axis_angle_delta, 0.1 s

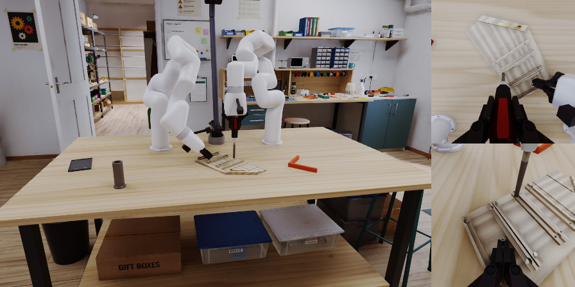R 299 -100 795, 0 71 -70, 100 0 0, 2. L 332 28 950, 0 1 -100, 0 -100 -1, 28. Camera 1562 -283 1245, -94 17 -30, 17 98 0

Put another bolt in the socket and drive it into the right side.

right position: 0.0 0.0 -0.3; rotation: -0.90 -0.38 -0.19 0.3; gripper: 0.0
left position: -0.1 0.0 -0.1; rotation: 0.07 -1.00 -0.03 0.2; gripper: 0.0
